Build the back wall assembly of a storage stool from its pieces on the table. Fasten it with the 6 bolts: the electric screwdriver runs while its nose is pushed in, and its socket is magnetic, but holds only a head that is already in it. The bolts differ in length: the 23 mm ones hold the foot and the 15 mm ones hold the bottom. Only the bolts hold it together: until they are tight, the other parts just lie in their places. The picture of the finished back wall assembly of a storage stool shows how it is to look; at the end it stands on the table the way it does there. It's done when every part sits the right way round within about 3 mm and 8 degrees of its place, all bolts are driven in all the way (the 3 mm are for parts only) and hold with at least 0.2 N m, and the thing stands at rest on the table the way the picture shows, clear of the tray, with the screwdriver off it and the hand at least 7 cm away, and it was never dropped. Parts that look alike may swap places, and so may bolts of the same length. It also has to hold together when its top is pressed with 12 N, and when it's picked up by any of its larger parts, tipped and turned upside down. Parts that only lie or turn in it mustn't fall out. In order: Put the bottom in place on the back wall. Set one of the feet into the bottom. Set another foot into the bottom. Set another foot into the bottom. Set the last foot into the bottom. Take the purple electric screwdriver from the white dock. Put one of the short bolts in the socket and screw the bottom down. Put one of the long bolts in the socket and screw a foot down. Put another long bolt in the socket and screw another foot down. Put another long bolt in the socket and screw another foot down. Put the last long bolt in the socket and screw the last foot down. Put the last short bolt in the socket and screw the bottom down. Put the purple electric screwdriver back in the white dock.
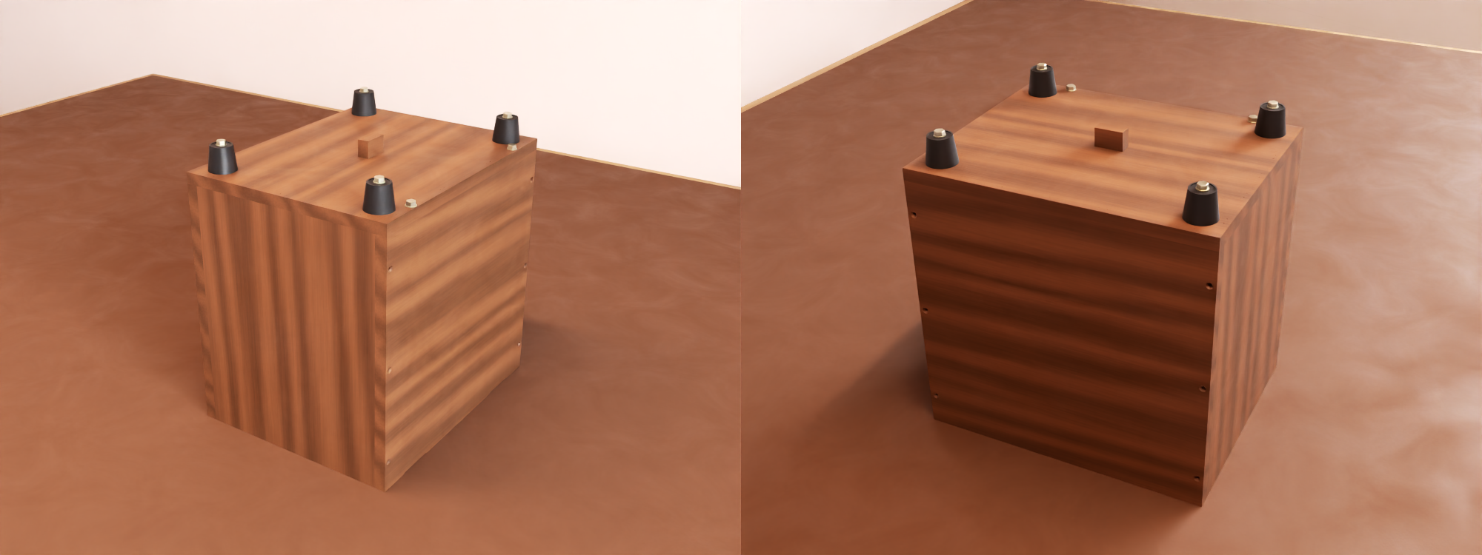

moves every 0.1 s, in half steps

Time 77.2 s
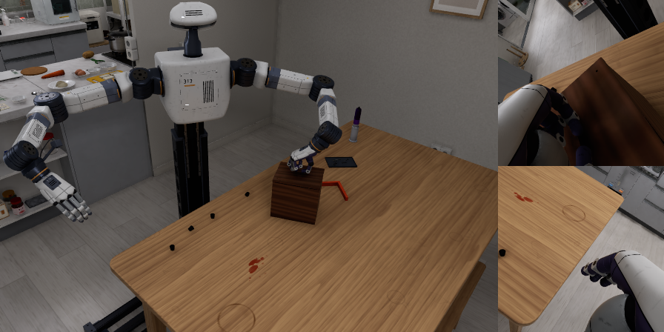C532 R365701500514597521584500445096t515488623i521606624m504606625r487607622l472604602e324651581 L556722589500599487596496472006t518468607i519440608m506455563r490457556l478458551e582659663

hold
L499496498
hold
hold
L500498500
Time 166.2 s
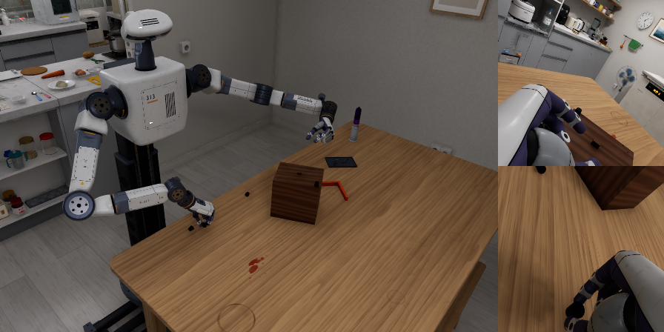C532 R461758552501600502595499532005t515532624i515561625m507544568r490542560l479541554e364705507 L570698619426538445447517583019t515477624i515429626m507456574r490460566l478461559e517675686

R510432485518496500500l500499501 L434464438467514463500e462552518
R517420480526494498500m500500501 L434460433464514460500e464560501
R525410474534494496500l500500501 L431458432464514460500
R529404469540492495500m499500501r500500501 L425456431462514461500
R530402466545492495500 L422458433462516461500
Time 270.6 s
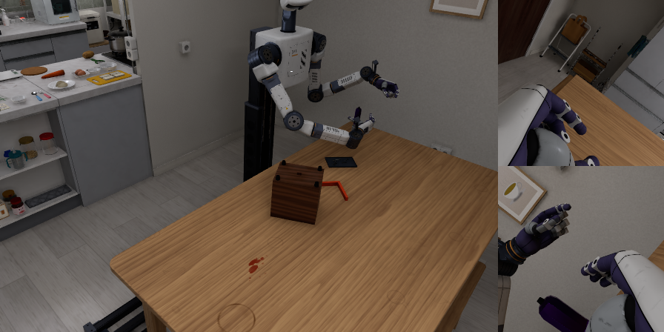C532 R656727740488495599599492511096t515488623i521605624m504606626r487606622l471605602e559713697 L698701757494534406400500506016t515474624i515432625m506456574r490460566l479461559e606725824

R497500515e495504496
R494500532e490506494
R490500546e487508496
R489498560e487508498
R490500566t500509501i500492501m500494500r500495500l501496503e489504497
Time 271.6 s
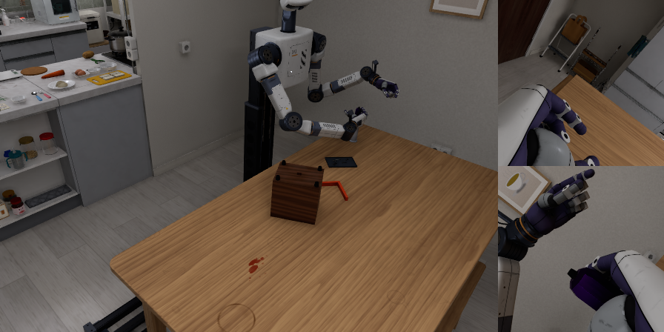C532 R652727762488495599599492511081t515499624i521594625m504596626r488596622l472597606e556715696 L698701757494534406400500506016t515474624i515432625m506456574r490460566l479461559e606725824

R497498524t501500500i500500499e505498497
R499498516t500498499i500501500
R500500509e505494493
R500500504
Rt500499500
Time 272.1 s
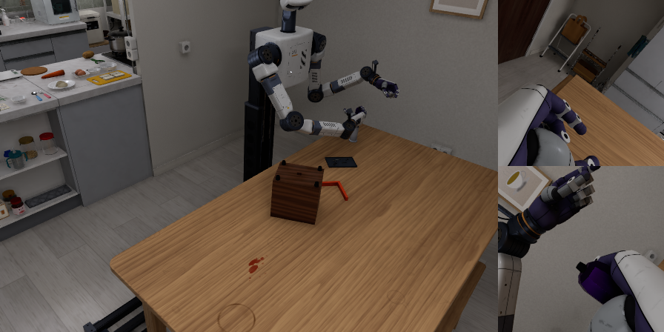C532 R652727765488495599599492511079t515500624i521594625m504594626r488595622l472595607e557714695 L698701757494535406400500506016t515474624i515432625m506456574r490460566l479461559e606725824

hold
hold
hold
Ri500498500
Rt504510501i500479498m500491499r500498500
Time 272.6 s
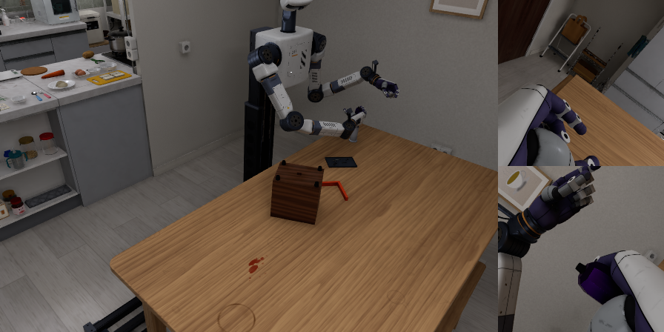C532 R652727765488495599599492511079t515499624i521592625m504594625r488595622l472595607e557714695 L698701757494535406400500506016t515474624i515432625m506456574r490460566l479461559e606725824

Rt511527499i500453480m501466488r500480496l501491503
Rt514545491i499451453m501451464r502447473l505461499
Rt512552480i499475446m501459447r502448450l507442475
Rt507537482i500496462m500482458r502471444l505455449
Rt504518489m500497476r501495465l500485451
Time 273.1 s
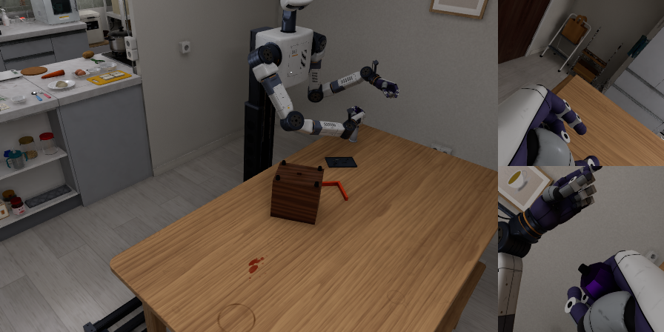C532 R652726766487495599599491512000t532558608i520538573m505538573r490535571l478535572e557714695 L698702757494534406400500506016t515474624i515432625m506456574r490460566l479461559e606725824

Rt504507493i500503488m500501489r500501485l498504469
Rt500505494i500505491m500502491r500505490
Rt501504496i500506490m501504492r500505488l500506483
Rt500507495i500507490m501504491r500507489l500506482
Rt501507496i500507489m500505490r500507486l500506482
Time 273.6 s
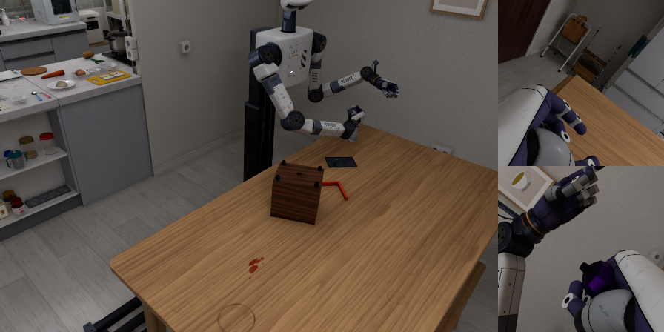C532 R652726766487494599599490513000t534561604i520537570m506537570r490534568l478534567e558714696 L698702757494534406400500506016t515474624i515432625m506456574r490460566l479461559e606725824

Rt501506497i501508489r500508487l501506482
R496504493t501506496i501508488m500506489r499508486l501506481
Rt500507496i501509488r499509486
Rt500507495m500507488r499510485l501506480
Rm500508488
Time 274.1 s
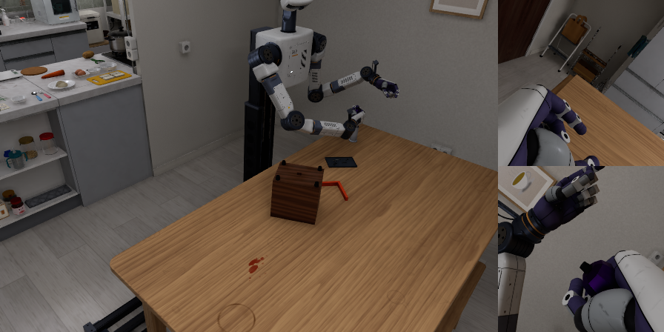C532 R652726766487494599599490513000t535564602i520538569m505536569r491533567l479533566e558714696 L698701757494534406400500506016t515474624i515432625m506456574r490460566l479461559e606725824

Rt499507495r499510485l501507480
Ri500509488m500509488l501507480
Rm500509487r499510484l501507479
Rt499507496
Rr499510484
Ri500509487r499510484
Rt499508495r499510483
hold
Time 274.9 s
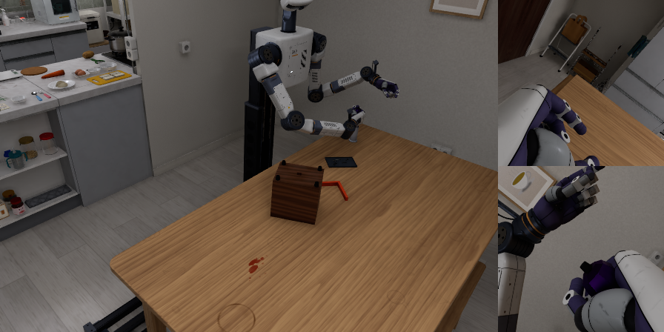C532 R652726766487494599599490513000t535565602i520537569m506536569r491532566l479532565e558714696 L698701757494534406400500506016t515474624i515432625m506456574r490460566l479461559e606725824

Rm500509487
hold
Rt499508494i501509487
Rr499510483
hold
Rl500507479
hold
Rm500509487r499510482
Rt498508494
hold
Ri500509487
Rt499508495l501507480
hold
hold
Rt499509494
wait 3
Rt498509494
R497502495
R497498495e498494479
R496490497
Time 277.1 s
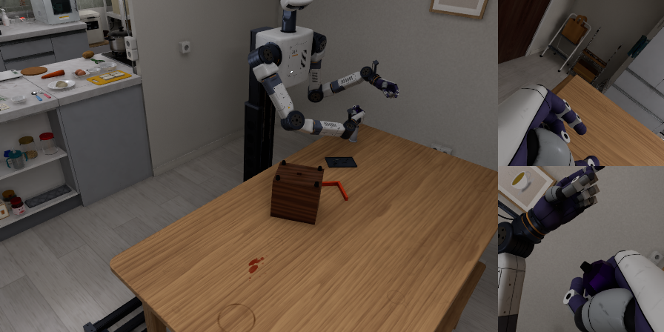C532 R652726766487494599599490513000t534565602i520537569m506536569r491532566l479532565e558714696 L698702757494534406400500506016t515474624i515432625m506456574r490460566l479461559e606725824

R498480501i501509486
R499468503495502503500l501507479
R500454504m499509487l501507480
R502442504496502500500
R502434504496502500500l500507480
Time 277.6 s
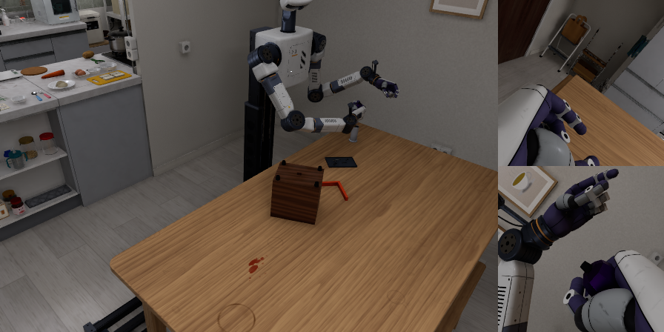C532 R652718767487496599599491512000t534565602i520537569m505536568r491531565l479531565e558712691 L698701757494534406400500506016t515474624i515432625m506456574r490460566l479461559e606725824

R502424504r500511483
R497418499e512468453
R492416493m500509487
R484422483r499511483
R473432474t499509493
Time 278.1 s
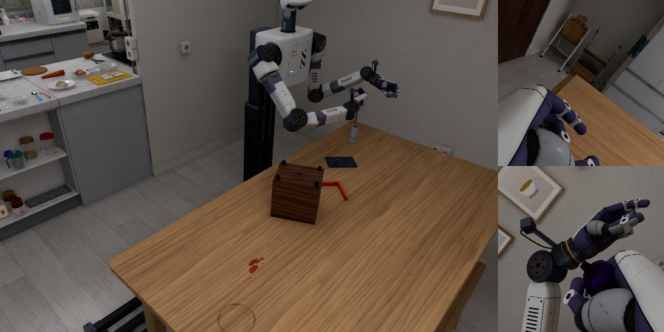C532 R651698766488497599599491512000t534565602i520537569m505536568r491531565l479531565e559705680 L698701757494534406400500506016t515474624i515432625m506456574r490460566l479461559e606725824

R457442461e473470435
R442454449
R435462439
R427466434t498509494e430478435
R425466433
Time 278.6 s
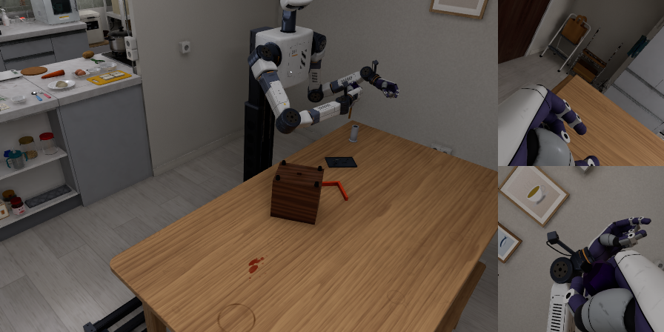C532 R637687753488497599599491511000t535566601i520537568m505536568r491531565l479531565e547699663 L698701757494534406400500506016t515474624i515432625m506456574r490460566l479461559e606725824

R424466432i500509487
R425466431
R423466430m500509488
R422466428
R422464428e407484477
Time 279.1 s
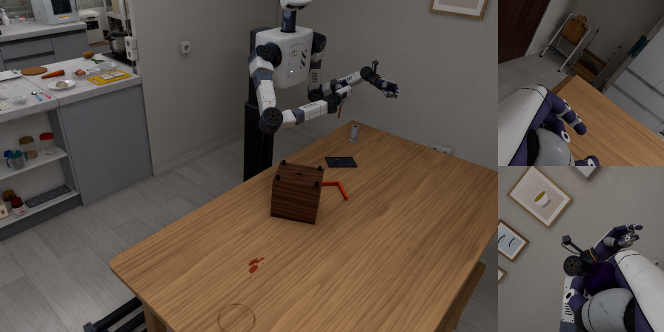C532 R618679736489497599599491511000t535566601i520537568m506536568r491531565l479531565e525693652 L698701757494534406400500506016t515474624i515432625m506456574r490460566l479461559e606725824

R424464429
R424466432
R426468432e410484497
R429470433t498508495r498511484
R434472438l499507480e421490509
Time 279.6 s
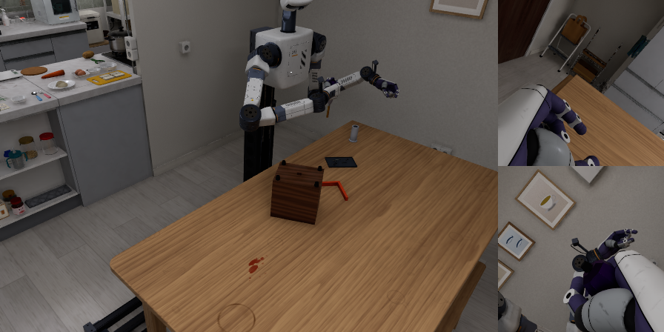C532 R600670719489497599599491511000t535566602i520537568m506536568r491531565l479531565e502689649 L698701757494534406400500506016t515474624i515432625m506456574r490460566l479461559e606725824

R443474446
R455480461e451498514
R469486471r499511484
R481492481e481506510
Rl500508480
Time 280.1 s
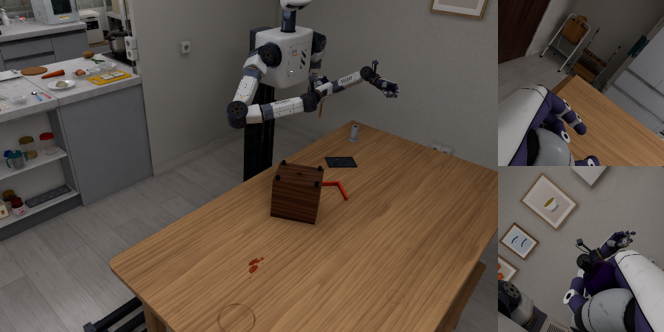C532 R589666710488497599599491511000t534565602i520537568m506536568r491531565l479531564e491687652 L698701757494534406400500506016t515474624i515432625m506456574r490460566l479461559e606725824

Ri501509487
hold
hold
hold
B500499500
B500494500
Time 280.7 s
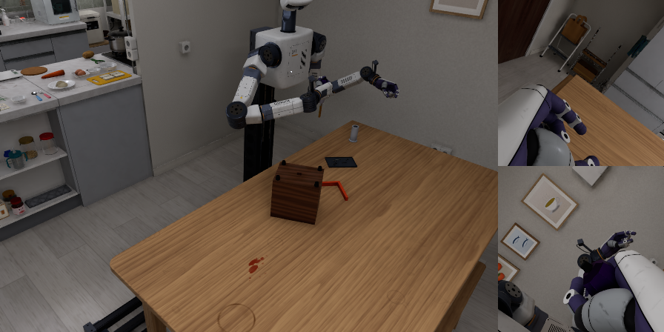C532 R589666710488497599599491512000t534565602i520537568m506536568r491531565l479531564e490688652 L698701757494534406400500506016t515474624i515432625m506456574r490460566l479461559e606725824

B500487500
Rm499509489 B501478500
B501469500
B500461500
B500455500
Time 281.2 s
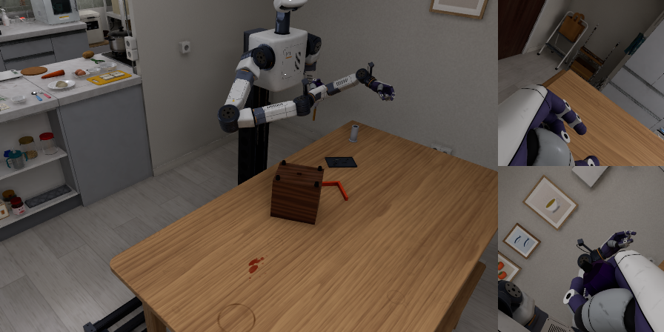C532 R579666698488497599599491512000t534565602i520537568m505536568r491531565l479531564e482688643 L688702745494534406400500506016t515474624i515432625m506456574r490460566l479461559e598725814

B500449500
B500443500
Rm500509489 B500438500
B500434500
Rr499511485 B500431500
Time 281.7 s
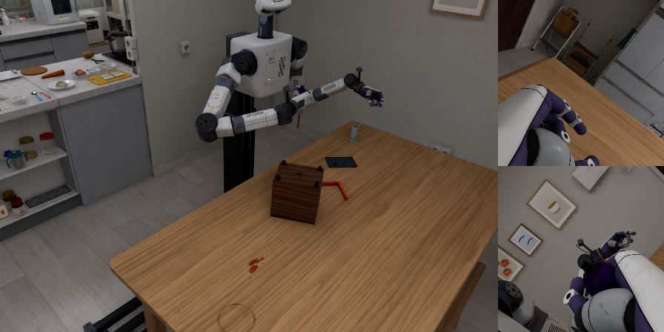C532 R556666675488497599599491512000t534565602i520537568m505536568r491531565l479531564e460688620 L665701722494534406400500506016t515474624i515432625m506456574r490460566l479461559e576725792

B500429500
B501429500
B501428500
B500430500
Rl500508480 B500433500
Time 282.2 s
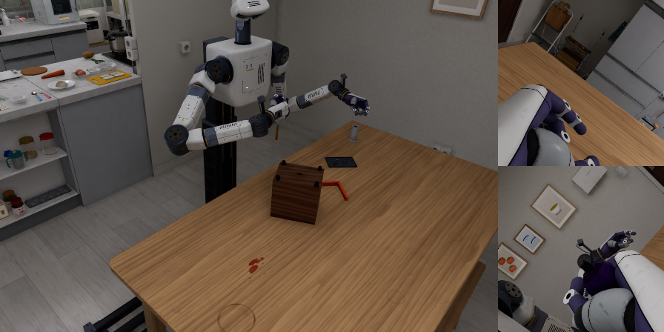C532 R530666646488497599599491512000t534565602i520537568m505536568r491531565l479531564e434688592 L639701693494535406400500506016t515474624i515432625m506456574r490460566l479461559e550725764

B500436500
B500440500
B500445500
B500451500
B500458500
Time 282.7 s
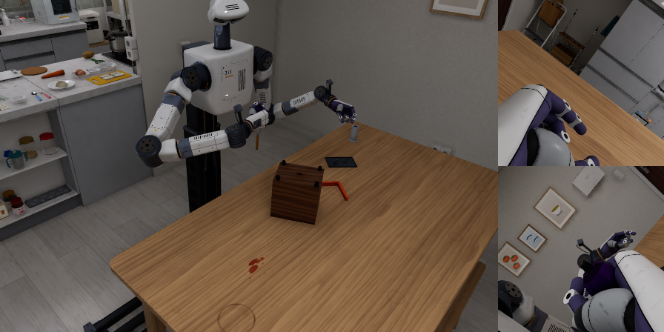C532 R510666626488496599599491512000t534565602i520537568m505536568r491531565l479531564e412688569 L620701673494535406400500506016t515474624i515432625m506456574r490460566l479461559e528725741

B500465500
Rt499509494m500510489 B500473500
B500481500
B500490500
hold
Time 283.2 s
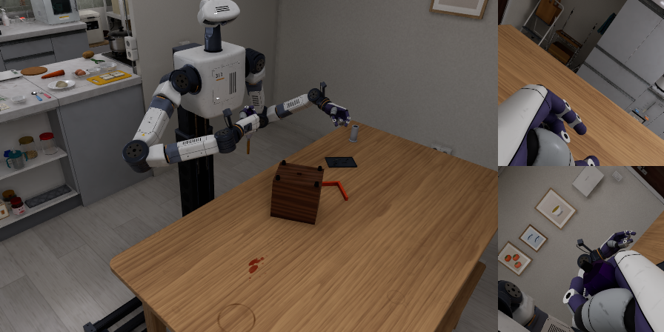C532 R501666617488496599599491512000t535565602i520537568m506536568r491531565l479531564e403688560 L611701664494535406400500506016t515474624i515432625m506456574r490460566l479461559e519725731

hold
R502498504t498508494
hold
Rr499512485
Ri501509487
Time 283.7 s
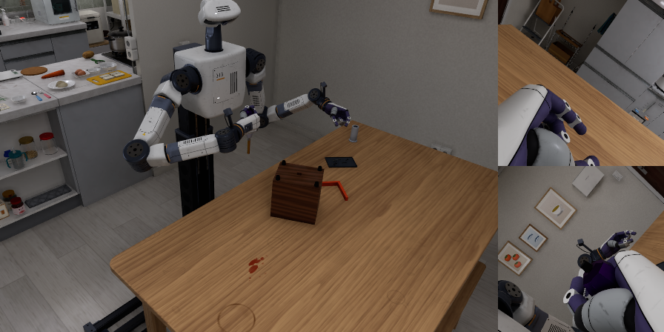C532 R502666617488497599599491512000t535566602i520537568m506536568r491531565l479531564e403688560 L611701664494535406400500506016t515474624i515432625m506456574r490460566l479461559e519725732

hold
Rt498508495
hold
hold
hold
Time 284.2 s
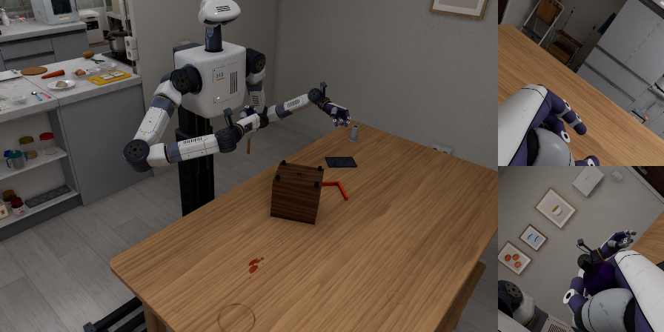C532 R502666617488497599599491512000t535565602i520537568m506536568r491531565l479531564e403688560 L611701664494535406400500506016t515474624i515432625m506456574r490460566l479461559e519725732

hold
hold
hold
hold
hold
hold
Rt498508495
hold
hold
hold
hold
hold
Rr498512486
hold
hold
hold
hold
Rm500509489r499511485
hold
hold
hold
Rt498508494l499507480
hold
hold
hold
Rl500508480
hold
hold
hold
Rt499508495
hold
Rm499509489
hold
hold
hold
hold
hold
hold
hold
hold
Rr499511484
Rm500509489
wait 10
Rr498511485
hold
Rm500509488
hold
hold
hold
hold
hold
hold
hold
Rr499511485
hold
Rm500509489
hold
hold
hold
hold
hold
hold
Rt499507494
hold
hold
Rt499507495
hold
hold
Rt499507496
hold
Lt500503501i499496501
Lt500513502i499485502
Lt500526501i499474500
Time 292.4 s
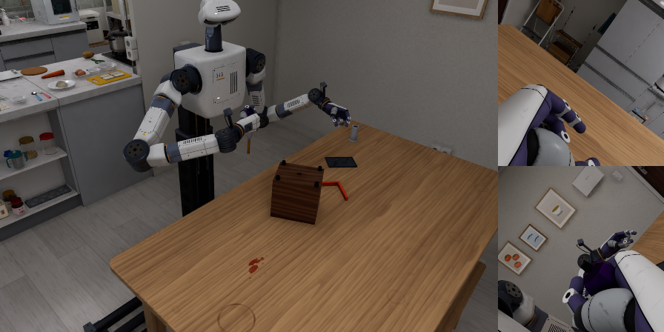C532 R502666617488497599599491512000t535565602i520537568m506536568r491531565l479531564e403688560 L611701664494535406400500506023t515479625i515425627m506456574r490460566l479461559e519725732

Lt501530499i501472498
Lt500525497i501478497
hold
Rt498507496m499509489
hold
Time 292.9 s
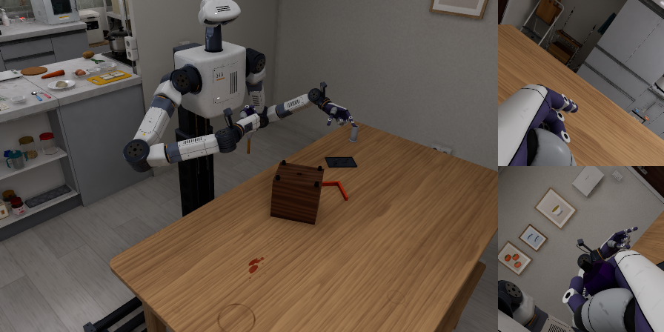C532 R502666617488497599599491512000t535565602i520537568m505536568r491531565l479531564e403688560 L611701664494535406400500506071t515512623i515396624m506456574r490460566l479461559e519725732

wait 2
Ri500509488
hold
Lt500490501i500506501
L500504504503496501500t501484500i500512501
L499510507507492501500t500485498i500512500
L500520513516488501500t500489493i500507498
